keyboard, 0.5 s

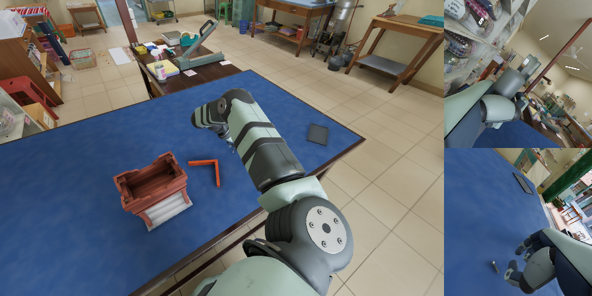R 69 616 559, 0 99 10, 100 0 -4, 5, tips 14 27 91, 15 52 92, 6 37 62, -8 34 55. L -599 201 66, 55 -3 83, 83 1 -55, 0, tips 29 -55 86, 17 -33 56, 5 -32 56, -8 -30 51. Base. Head -47 48. Camera 1416, 0 74 67, 100 0 0

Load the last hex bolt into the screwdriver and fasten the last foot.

R> a8 f24 w6 e1 x1 L> index 0 0 2
